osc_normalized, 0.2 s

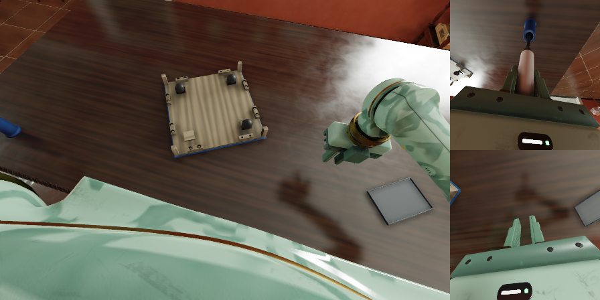R 408 -188 863, 0 0 -100, 9 -100 0, 20. L 263 796 1011, 32 -6 -95, 18 98 0, 30. Base. Camera 137 19 1321, 42 13 -90, 29 -96 0

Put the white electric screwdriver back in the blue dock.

[0.000, 0.000, 0.000, 0.000, 0.000, 0.000, 0.64, -0.007, -0.003, -0.187, 0.001, -0.009, -0.001, 1.00, 0.000, 0.000, 0.000]
